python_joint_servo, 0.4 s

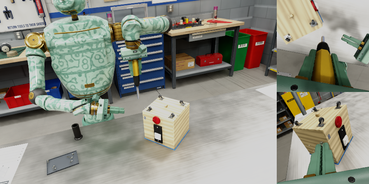R joints 40 11 -58 80 104 -37 -45, 467 142 193, 16 96 -24, 97 -20 -14, 2. L joints 106 47 -89 102 141 -121 97, 465 234 382, -1 0 -100, 0 -100 0, 28. Torso joints 382. Base. Camera 1318 51 730, -87 19 -46, 26 96 -9
right.servo_j([0.703, 0.190, -1.020, 1.402, 1.816, -0.642, -0.781])
right.gripper.move(0.002)
left.servo_j([1.854, 0.823, -1.551, 1.773, 2.466, -2.114, 1.694])
left.gripper.move(0.028)
torso.move(0.382)
base.move(0.000, 0.000, 0.000)

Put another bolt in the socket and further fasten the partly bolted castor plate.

right.servo_j([0.656, -0.008, -0.939, 1.283, 1.853, -0.620, -1.097])
right.gripper.move(0.000)
left.servo_j([1.854, 0.823, -1.550, 1.773, 2.467, -2.113, 1.693])
left.gripper.move(0.000)
